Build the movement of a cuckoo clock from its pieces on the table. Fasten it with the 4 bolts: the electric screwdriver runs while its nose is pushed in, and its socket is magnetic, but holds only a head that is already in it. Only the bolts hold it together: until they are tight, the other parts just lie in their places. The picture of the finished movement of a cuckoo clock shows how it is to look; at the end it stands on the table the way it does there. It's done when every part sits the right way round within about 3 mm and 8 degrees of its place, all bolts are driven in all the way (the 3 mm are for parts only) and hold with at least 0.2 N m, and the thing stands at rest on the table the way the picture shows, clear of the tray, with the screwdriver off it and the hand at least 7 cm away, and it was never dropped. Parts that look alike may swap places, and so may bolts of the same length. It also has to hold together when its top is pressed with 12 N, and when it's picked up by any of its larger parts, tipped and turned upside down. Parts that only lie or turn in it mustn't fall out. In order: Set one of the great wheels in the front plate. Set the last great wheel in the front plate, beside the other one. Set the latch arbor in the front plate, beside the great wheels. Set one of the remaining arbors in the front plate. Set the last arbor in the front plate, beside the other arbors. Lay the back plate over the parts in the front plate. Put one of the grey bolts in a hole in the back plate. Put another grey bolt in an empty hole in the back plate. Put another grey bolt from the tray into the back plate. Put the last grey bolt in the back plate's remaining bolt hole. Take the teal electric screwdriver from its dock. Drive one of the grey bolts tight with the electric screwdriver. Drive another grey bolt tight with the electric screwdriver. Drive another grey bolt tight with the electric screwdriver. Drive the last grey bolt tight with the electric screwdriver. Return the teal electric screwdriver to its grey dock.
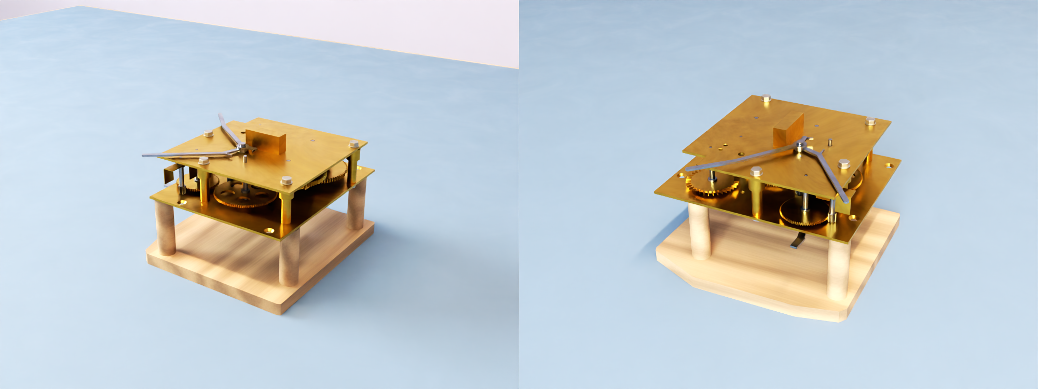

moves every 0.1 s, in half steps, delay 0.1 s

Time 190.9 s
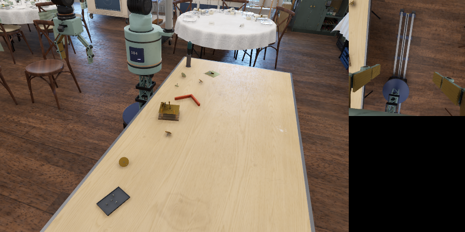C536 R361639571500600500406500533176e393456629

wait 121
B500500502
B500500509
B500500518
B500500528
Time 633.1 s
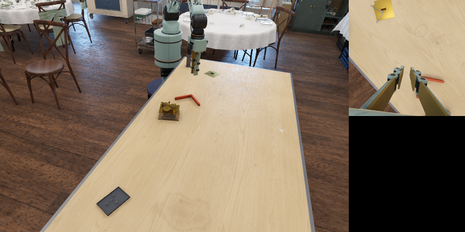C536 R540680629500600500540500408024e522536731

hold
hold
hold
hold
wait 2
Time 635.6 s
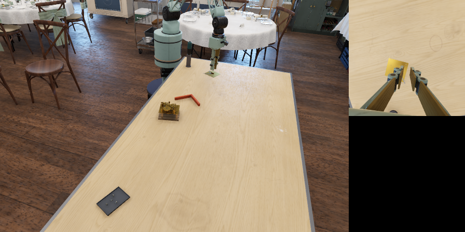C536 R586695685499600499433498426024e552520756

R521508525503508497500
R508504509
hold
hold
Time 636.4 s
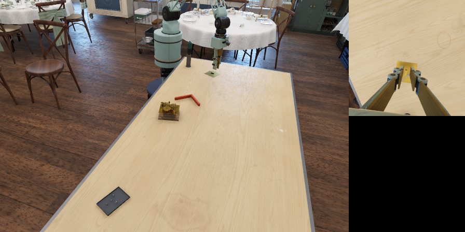C536 R590696690500600499428500430024e554520757

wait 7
R497504503
R491516511
R484528518500500500496
R480540522
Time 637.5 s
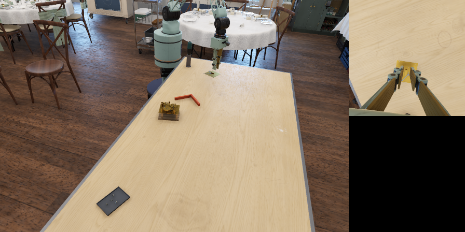C536 R589698691500600500428500430024e554521756

R480544519
R489540512
R497528505
R501514502
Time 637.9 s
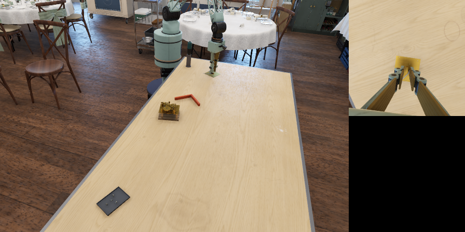C536 R586707695500600499428500430020e555524753

R500504500
hold
R500500500500502500500
hold
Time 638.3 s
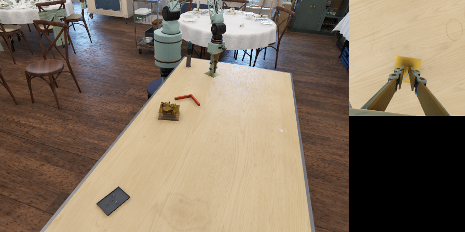C536 R586708695500600499428500431020e555525752

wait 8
R500502500
R498504501
hold
hold
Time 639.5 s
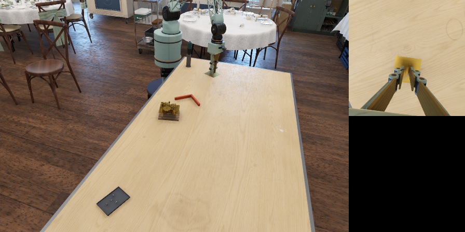C536 R586708695500600499428500431020e555525752

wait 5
R500502500500500500480
hold
hold
hold
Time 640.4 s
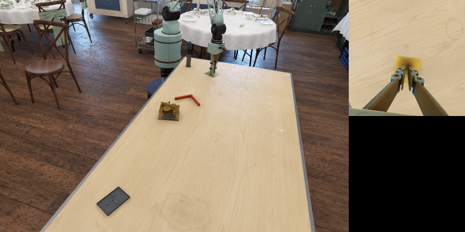C536 R586709695500600499428499431007e555525752

hold
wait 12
R500488500
R500470500
R500452500
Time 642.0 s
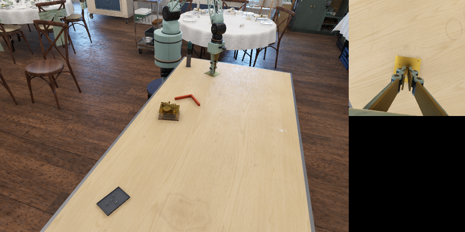C536 R586706695500600499428500431007e554523754

R500444500
R500448500
R500458500
R502474499
